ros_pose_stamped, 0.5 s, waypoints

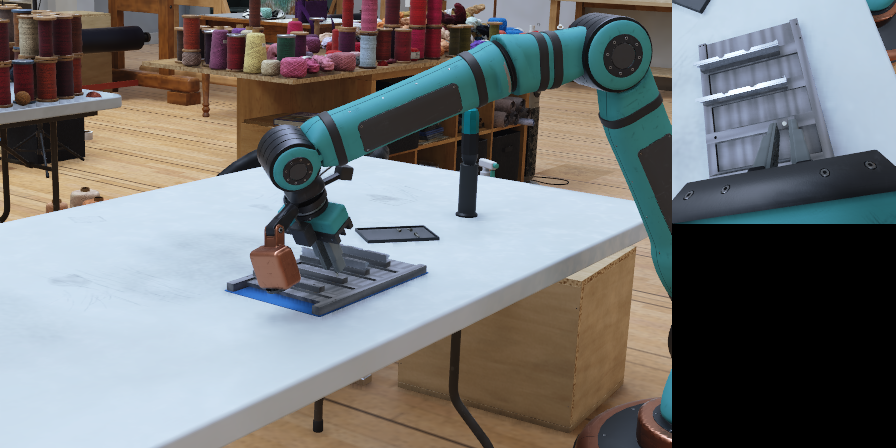R 580 491 51, -4 -51 -86, -100 6 2, 14. Base. Camera -409 1958 572, 54 -80 -25, -83 -56 2
pose: {position: {x: 0.5798, y: 0.4914, z: 0.0512}, orientation: {x: 0.664, y: -0.700, z: 0.175, w: 0.198}}
gripper: {position: 0.0145}
base: {forward: 0.0000, left: 0.0000, turn_left: 0.000}

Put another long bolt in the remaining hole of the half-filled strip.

pose: {position: {x: 0.5800, y: 0.4917, z: 0.0620}, orientation: {x: 0.664, y: -0.700, z: 0.175, w: 0.198}}
gripper: {position: 0.0140}
base: {forward: 0.0001, left: -0.0001, turn_left: 0.000}
